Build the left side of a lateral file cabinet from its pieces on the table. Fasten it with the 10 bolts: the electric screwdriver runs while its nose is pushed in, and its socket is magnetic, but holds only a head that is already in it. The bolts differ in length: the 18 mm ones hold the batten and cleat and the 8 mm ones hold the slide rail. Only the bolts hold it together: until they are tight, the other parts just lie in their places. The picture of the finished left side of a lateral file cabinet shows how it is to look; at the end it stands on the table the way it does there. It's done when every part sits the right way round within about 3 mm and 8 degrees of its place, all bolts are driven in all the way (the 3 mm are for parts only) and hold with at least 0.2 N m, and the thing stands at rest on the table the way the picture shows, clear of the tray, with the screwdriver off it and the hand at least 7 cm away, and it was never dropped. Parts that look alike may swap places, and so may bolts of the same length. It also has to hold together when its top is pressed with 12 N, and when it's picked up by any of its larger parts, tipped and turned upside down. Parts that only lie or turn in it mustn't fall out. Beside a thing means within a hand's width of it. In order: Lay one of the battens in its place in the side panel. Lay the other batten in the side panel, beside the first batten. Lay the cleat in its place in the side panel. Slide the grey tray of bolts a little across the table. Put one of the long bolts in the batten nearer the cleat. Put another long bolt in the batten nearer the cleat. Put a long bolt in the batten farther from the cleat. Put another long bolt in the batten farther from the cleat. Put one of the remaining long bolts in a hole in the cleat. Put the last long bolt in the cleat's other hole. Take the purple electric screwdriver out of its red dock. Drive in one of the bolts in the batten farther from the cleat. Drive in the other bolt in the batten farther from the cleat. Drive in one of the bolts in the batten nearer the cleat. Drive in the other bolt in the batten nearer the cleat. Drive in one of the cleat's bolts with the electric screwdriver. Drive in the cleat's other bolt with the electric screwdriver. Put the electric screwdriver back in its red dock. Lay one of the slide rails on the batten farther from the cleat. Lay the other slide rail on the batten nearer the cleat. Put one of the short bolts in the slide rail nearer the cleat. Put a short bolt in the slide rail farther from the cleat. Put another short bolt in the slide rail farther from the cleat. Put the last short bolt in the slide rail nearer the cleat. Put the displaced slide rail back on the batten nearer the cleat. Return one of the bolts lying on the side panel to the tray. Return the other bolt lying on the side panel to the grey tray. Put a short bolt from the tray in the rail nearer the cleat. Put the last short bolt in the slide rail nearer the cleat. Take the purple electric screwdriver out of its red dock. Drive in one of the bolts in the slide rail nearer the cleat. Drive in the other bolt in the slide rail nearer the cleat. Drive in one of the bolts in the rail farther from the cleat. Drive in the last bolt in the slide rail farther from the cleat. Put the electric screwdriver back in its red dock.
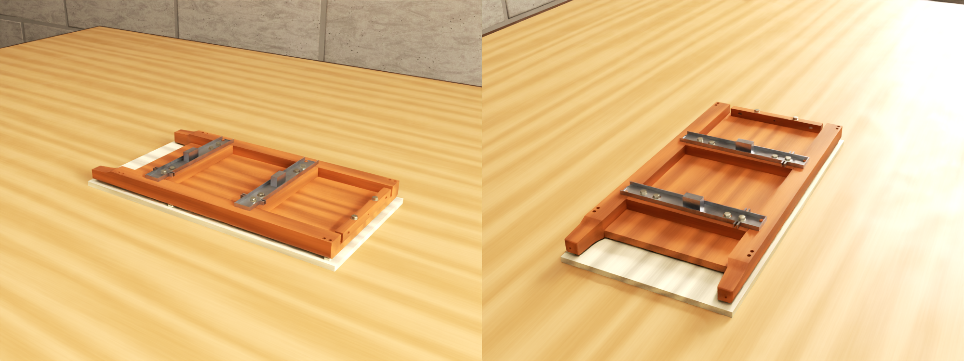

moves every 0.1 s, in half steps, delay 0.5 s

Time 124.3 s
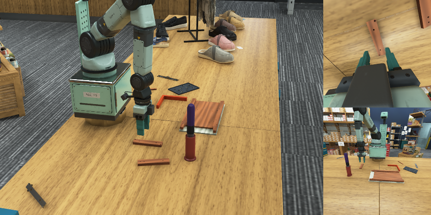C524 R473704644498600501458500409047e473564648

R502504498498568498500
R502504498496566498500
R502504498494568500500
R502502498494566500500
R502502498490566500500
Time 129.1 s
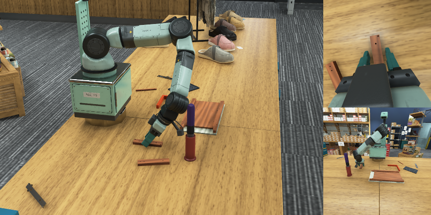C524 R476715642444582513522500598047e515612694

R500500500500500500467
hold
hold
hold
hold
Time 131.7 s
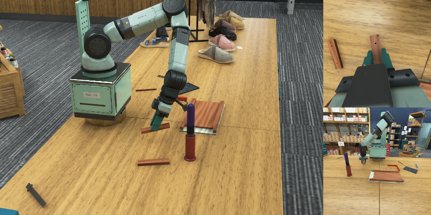C524 R487700651467594494481499598027e505579707

R560484546527444471500
R560486546531444475500
R562488550535442479500
R562492550537442483500
R560496550538444487500
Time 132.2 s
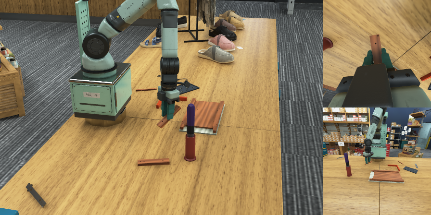C524 R502694664501600502434500575027e490559688

R558498552538444491500
R556500552540444495500
R556502550540444499500
R556506552540444503500
R554508550538446507500
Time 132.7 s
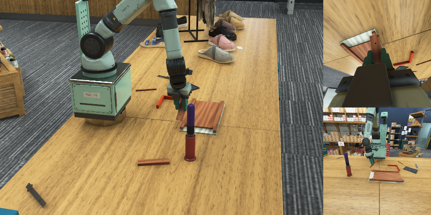C524 R518691677511593536405500531027e490562677

R550510548534448509500
R541518541528456509500
R531526531520468509500
R517524515510484506500
R506520506
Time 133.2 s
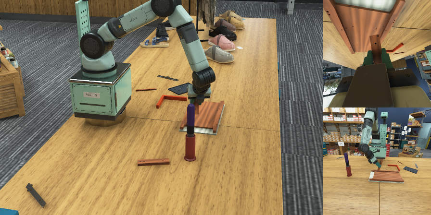C524 R534691691484573567403499478027e504584673

R502512500
R500506500
R500502500
hold
hold
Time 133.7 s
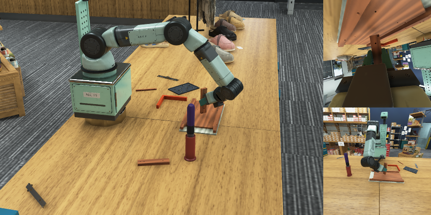C524 R542696699458557570414500449027e511606675

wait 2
R500502500
R500504500
R500506500
R500506500
R500506500
R500506500
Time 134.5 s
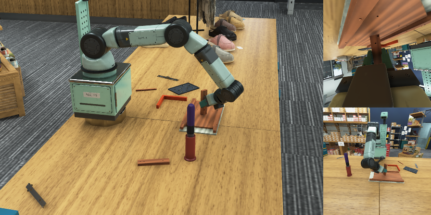C524 R542698699459558570414500449027e511607675

R500506500
R500506500
R500500500
hold
hold
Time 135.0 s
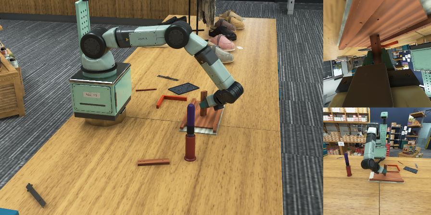C524 R542700699458558570414500449027e511608675

hold
hold
hold
hold
R502500500500500500528
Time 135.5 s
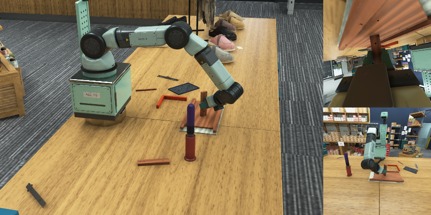C524 R542700699458558570414500449027e511608675

hold
R500500500
hold
hold
hold
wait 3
